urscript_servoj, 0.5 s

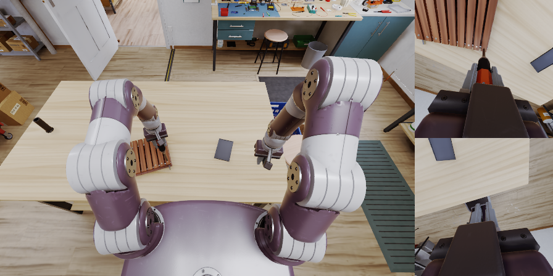R joints 7 24 16 126 1 14 -2, 351 -221 1054, -1 1 -100, -11 -99 -1, 12. L joints 8 32 41 79 0 28 12, 462 244 993, -1 0 -100, 34 -94 -1, 31. Torso joints 867. Base. Camera 14 2 1731, 55 1 -83, 2 -100 0
servoj([0.1141, 0.4247, 0.2809, 2.1995, 0.0210, 0.2391, -0.0266]) # right
rq_move(223) # right
servoj([0.1406, 0.5531, 0.7221, 1.3717, -0.0026, 0.4924, 0.2073]) # left
rq_move(172) # left
set_torso([0.867])
set_base([0.000, 0.000, 0.0000])

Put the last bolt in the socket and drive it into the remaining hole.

servoj([0.1138, 0.4257, 0.2806, 2.1983, 0.0214, 0.2398, -0.0269]) # right
servoj([0.1396, 0.5563, 0.7207, 1.3689, -0.0020, 0.4933, 0.2080]) # left
rq_move(255) # left
set_base([0.000, 0.000, 0.0003])
